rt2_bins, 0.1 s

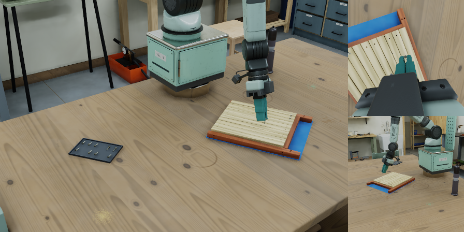R 462 -40 91, 40 -13 -91, 30 -92 26, 6. Camera 1258 -960 778, -71 50 -50, 58 82 0

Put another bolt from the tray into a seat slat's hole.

0 131 140 127 137 129 117 255
